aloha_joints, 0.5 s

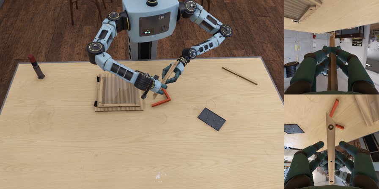R joints 93 40 -93 80 -48 82 7, 480 -93 985, -33 56 -76, -87 -50 1, 36, tips 19 -26 131, 19 26 131, -19 26 131, -19 -26 131. L joints 53 50 -75 128 26 -22 -51, 449 -42 983, 48 -84 -26, 87 50 0, 0, tips 19 5 131, 19 -6 131, -19 -13 131, -19 18 131. Torso joints 662. Base. Camera 1198 -435 1995, -56 19 -81, 31 95 1
[0.934, 0.873, -1.314, 2.231, 0.445, -0.390, -0.885, 0.00, 0.019, 0.005, 0.131, 0.019, -0.006, 0.131, -0.019, -0.013, 0.131, -0.019, 0.018, 0.131, 1.615, 0.697, -1.628, 1.397, -0.831, 1.440, 0.118, 0.32, 0.019, -0.026, 0.131, 0.019, 0.026, 0.131, -0.019, 0.026, 0.131, -0.019, -0.026, 0.131, 0.662, 0.000, 0.000, 0.000]

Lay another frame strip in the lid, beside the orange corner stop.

[0.934, 0.873, -1.314, 2.231, 0.446, -0.390, -0.885, 0.00, 0.019, -0.008, 0.124, 0.019, 0.014, 0.120, -0.019, 0.008, 0.121, -0.019, -0.004, 0.122, 1.603, 0.695, -1.632, 1.415, -0.840, 1.417, 0.125, 0.29, 0.019, -0.024, 0.131, 0.019, 0.023, 0.131, -0.019, 0.024, 0.131, -0.019, -0.023, 0.131, 0.662, 0.000, 0.000, 0.000]
